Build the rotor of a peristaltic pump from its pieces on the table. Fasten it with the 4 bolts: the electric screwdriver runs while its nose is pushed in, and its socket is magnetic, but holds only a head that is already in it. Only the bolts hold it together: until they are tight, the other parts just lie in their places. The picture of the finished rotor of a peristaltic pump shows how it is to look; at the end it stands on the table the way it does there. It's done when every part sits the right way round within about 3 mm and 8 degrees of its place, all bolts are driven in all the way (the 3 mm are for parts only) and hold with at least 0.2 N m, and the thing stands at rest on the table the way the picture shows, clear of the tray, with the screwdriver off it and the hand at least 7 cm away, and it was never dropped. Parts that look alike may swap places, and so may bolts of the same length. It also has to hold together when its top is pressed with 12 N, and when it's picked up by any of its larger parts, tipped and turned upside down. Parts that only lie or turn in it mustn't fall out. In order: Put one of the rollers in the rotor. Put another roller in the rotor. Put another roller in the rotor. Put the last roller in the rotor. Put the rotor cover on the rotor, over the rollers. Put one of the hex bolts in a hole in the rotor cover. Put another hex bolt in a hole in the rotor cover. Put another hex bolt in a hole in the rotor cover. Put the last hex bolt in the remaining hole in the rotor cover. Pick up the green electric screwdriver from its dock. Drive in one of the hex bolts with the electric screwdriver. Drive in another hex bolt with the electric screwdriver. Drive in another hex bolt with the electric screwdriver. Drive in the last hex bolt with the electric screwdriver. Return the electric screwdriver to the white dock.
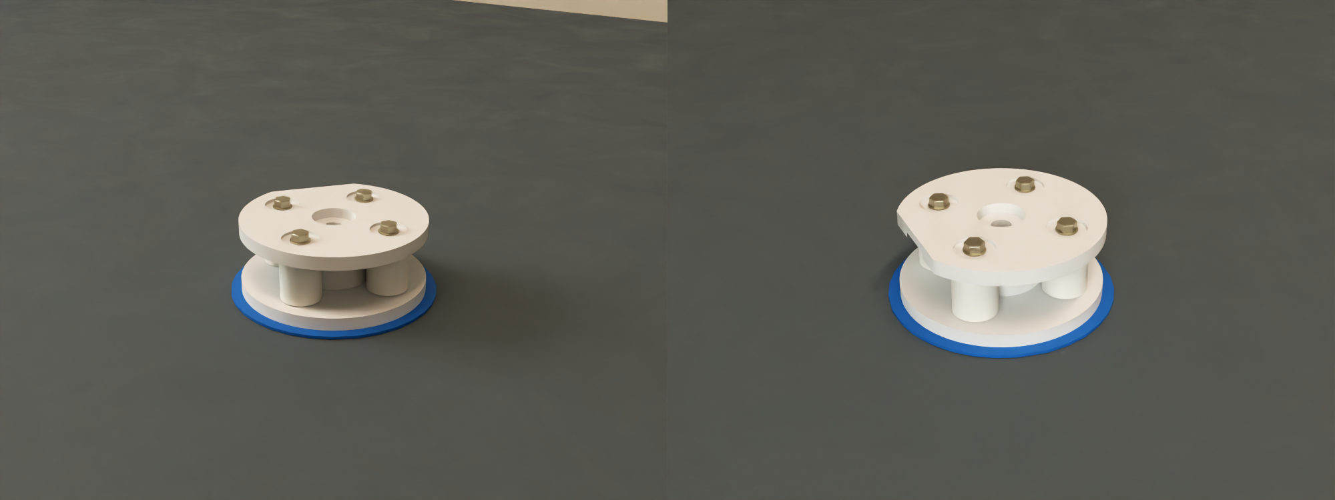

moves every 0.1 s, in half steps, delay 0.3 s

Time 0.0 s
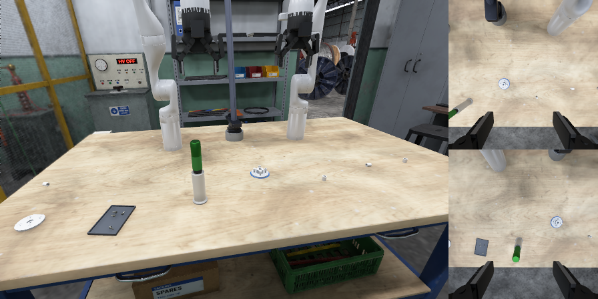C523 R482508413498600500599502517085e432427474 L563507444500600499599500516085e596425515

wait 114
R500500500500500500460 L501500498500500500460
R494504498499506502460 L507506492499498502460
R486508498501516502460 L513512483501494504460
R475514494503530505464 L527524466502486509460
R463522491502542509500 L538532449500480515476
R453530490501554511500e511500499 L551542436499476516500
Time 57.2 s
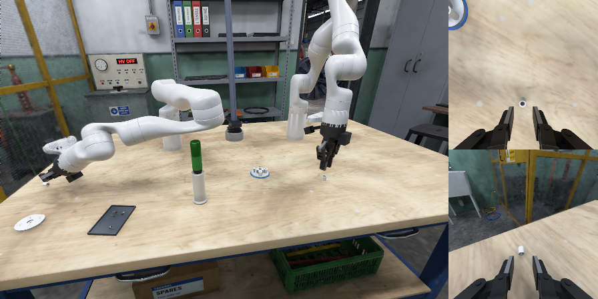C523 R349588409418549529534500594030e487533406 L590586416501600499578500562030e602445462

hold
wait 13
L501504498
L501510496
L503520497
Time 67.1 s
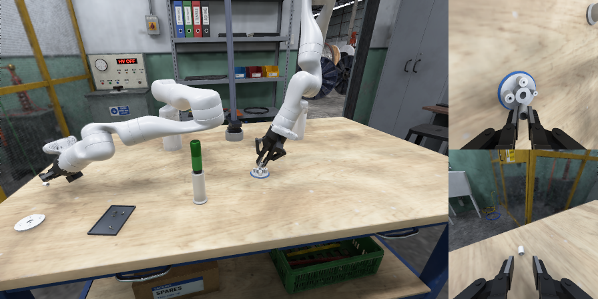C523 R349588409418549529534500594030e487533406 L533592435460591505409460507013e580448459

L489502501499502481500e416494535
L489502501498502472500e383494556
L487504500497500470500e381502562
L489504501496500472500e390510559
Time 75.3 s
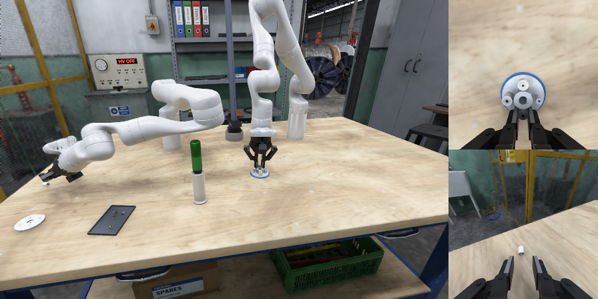C523 R349588409418549529534500594030e487533406 L532596435501600502400501508013e539453479

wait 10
L498502499500502500514
L498502499500502500511
L500502500500500500500
hold
hold
hold
L498502499
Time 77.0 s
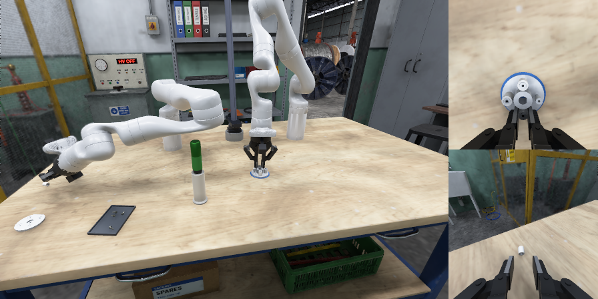C523 R349588409418549529534500594030e487533406 L532596435501600502400501508013e539453479

hold
hold
R500500500505496497500 L500496500
R498500499513492491500 L500490500
R498496501523484486500 L498476499
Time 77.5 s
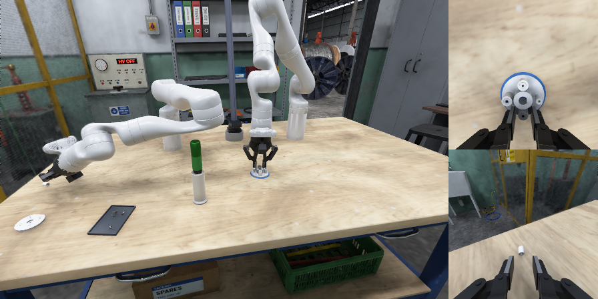C523 R349588409418549529534500594030e487533406 L532596435501600502400501508024e539453479

R495494503531478480500 L501466498
R495494503539472476500 L511460493
R493494502544468473500e469428491 L522460490
R494494500544466473500 L535462479
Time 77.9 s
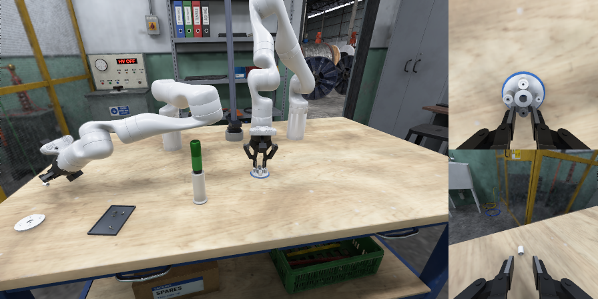C523 R349588409419551529527489596030e485528406 L532594435501600502400501508024e539452480

R493492504542464473500 L552468472
R495492503542462473500 L567472466
R495492503544462473500 L576472462
R493492502544460472500 L582472456
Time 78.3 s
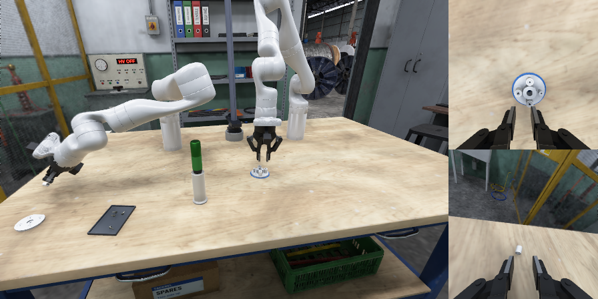C523 R347587410423558528500457590030e479513404 L536586433501600502400501508024e545447483

R491490502542456471500 L585472455
R493492504542456471500 L586474457500500500500
R493494502542454471500 L587472455
R493492502542452473500 L587472455
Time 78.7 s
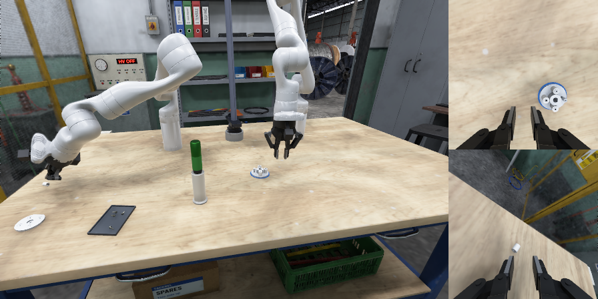C523 R346585410428565526465434567030e469495404 L552579424501600502400500508024e554444479

R493492502542452473500 L585472455e535502475
R493492502540452472500 L585472455
R491490502537452474500 L585474455
R493492504535452475500 L584474457
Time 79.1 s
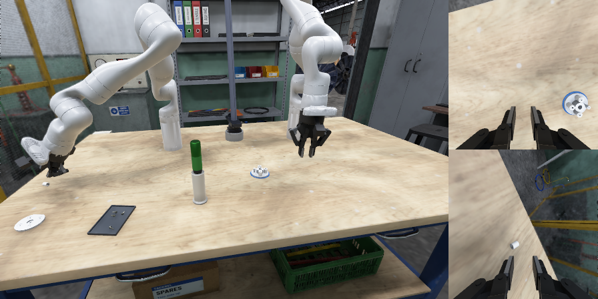C523 R344583411434571524433430526030e456479408 L570573415501600502400500508024e564443473

R493494502535452475500 L577474459
R493492504532452476500 L577476459
R494492500532452476500 L570478463498500499500
R494494505532452476500e432456540 L562482469
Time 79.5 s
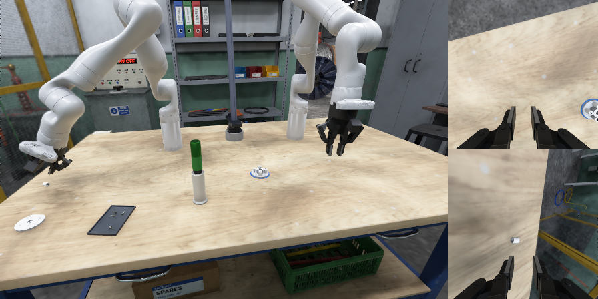C523 R343581412440577523420444479030e443467413 L588567405500600502400500508024e572444467

R495494503530448476500e415452552 L545486476
R493492502530446476500e404452561 L532492485
R494494500527448479500e414466556 L515494492
R493500502523454480500e426478544 L505498497
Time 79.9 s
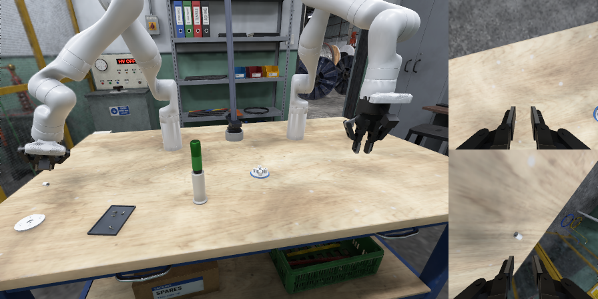C523 R341580412446581522427469439030e429457421 L603562397501600501400500508024e580446461

R495510503517464484500e443492529
R495518503512476489500
R500520500506486494500
R499518502
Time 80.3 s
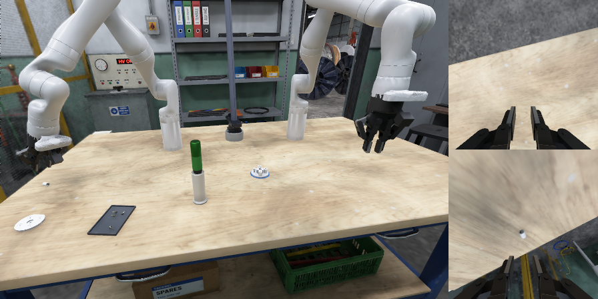C523 R339579412452585520453494412030e412450432 L608561395501600501400501508024e582447459

R500512500
R499506502502500501500
hold
R502500501500500500500
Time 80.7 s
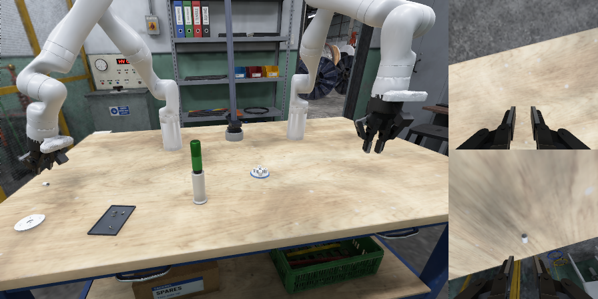C523 R339582412454587519465502406030e407450433 L608561395501600501400501508024e582447459

hold
hold
hold
hold
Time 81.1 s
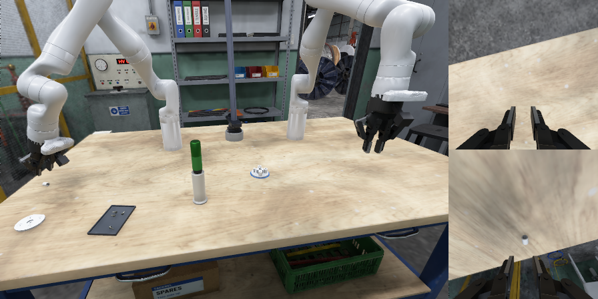C523 R339583413454586520465502406030e407451432 L608561395501600501400501508024e582447460

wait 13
R498506499500498500500
R496512499500496500500
R496526501500494500500
R494534498500490500500
R494542498500488500500
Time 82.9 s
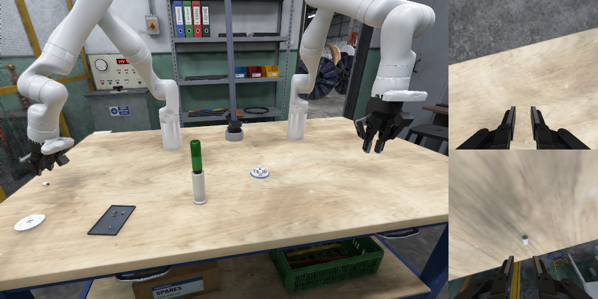C523 R339584412454586519465502406030e407451432 L608561395501600501400501508024e582447459

R494540498500490500500
R498534499500494500500
R499524498
R499514498
